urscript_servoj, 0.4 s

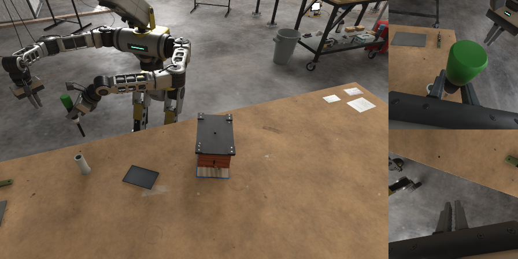R joints 94 42 -81 67 -91 102 -45, 548 -305 271, 0 0 -100, 94 -35 1, 8. L joints 95 20 -88 73 -71 44 -20, 586 -68 320, 30 -73 -61, -92 -38 0, 29. Torso joints 406. Base. Camera 1119 653 960, -67 -23 -71, -32 95 0
servoj([1.6465, 0.7357, -1.4185, 1.1737, -1.5949, 1.7786, -0.7769]) # right
rq_move(237) # right
servoj([1.6564, 0.3404, -1.5408, 1.2734, -1.2370, 0.7720, -0.3466]) # left
rq_move(188) # left
set_torso([0.406])
set_base([0.000, 0.000, 0.0000])

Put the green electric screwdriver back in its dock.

servoj([1.6467, 0.7374, -1.4180, 1.1773, -1.5941, 1.7789, -0.7748]) # right
rq_move(235) # right
servoj([1.5418, 0.1200, -1.4392, 0.7787, -1.1371, 0.8668, -0.7103]) # left
rq_move(255) # left
set_base([0.000, 0.000, 0.0003])
